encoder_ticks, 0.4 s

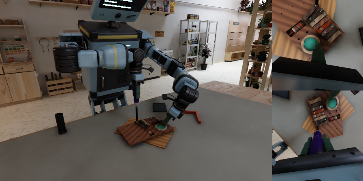R joints 106 20 -92 114 -95 89 15, 376 -28 194, 0 0 -100, 98 -18 0, 34. L joints 82 14 -76 56 94 -91 -111, 490 75 44, -46 -27 -85, -50 86 0, 0. Torso joints 457. Base. Camera 1022 -445 472, -80 51 -31, 55 83 -3
3258,2271,1004,3342,971,3058,2214,34,2985,2211,1183,2686,3118,1009,780,0,457,0,0,2048

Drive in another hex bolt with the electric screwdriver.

3259,2272,1006,3341,972,3059,2212,20,2980,2210,1179,2682,3112,1014,778,0,456,0,0,2048
